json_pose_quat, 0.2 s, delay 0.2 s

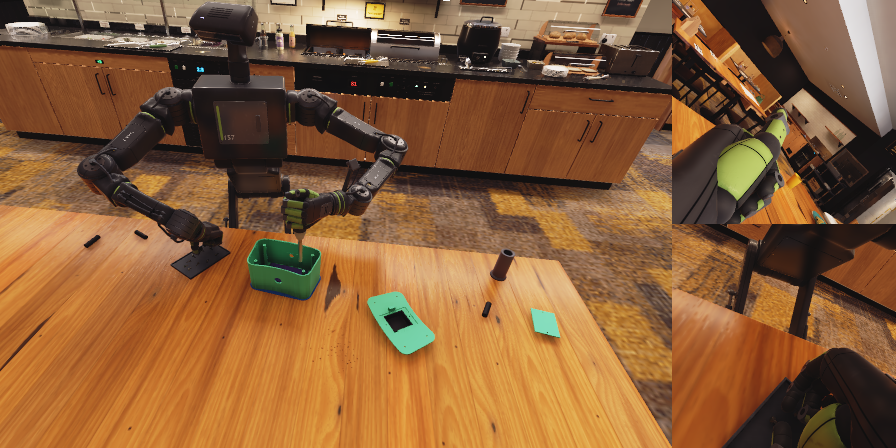R 351 -131 11, -10 -16 -98, -91 42 2, 2, tips 17 34 107, 18 60 108, 6 44 74, -10 41 66, -21 39 60. L 518 110 295, -23 -97 8, -96 22 -14, 0, tips 54 -100 78, 22 -41 76, 5 -36 73, -11 -33 72, -28 -43 77. Base. Camera 1233 146 748, -80 13 -59, 12 99 5
{"right": {"position": [0.351, -0.131, 0.011], "rotation": [0.086, 0.537, -0.838, 0.042], "gripper": 0.002, "thumb": [0.017, 0.034, 0.107], "index": [0.018, 0.060, 0.108], "middle": [0.006, 0.044, 0.074], "ring": [-0.010, 0.041, 0.066], "little": [-0.021, 0.039, 0.060]}, "left": {"position": [0.518, 0.110, 0.295], "rotation": [0.542, 0.381, -0.563, 0.494], "gripper": 0.000, "thumb": [0.054, -0.100, 0.078], "index": [0.022, -0.041, 0.076], "middle": [0.005, -0.036, 0.073], "ring": [-0.011, -0.033, 0.072], "little": [-0.028, -0.043, 0.077]}, "base": [0.000, 0.000, 0.000]}

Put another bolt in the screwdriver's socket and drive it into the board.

{"right": {"position": [0.350, -0.131, 0.001], "rotation": [0.086, 0.537, -0.838, 0.043], "thumb": [0.017, 0.035, 0.107], "index": [0.018, 0.059, 0.108], "middle": [0.006, 0.044, 0.075], "little": [-0.021, 0.039, 0.059]}, "left": {"rotation": [0.541, 0.382, -0.565, 0.492], "thumb": [0.055, -0.100, 0.078], "index": [0.022, -0.042, 0.073], "middle": [0.005, -0.038, 0.069], "ring": [-0.011, -0.034, 0.069], "little": [-0.028, -0.043, 0.075]}}
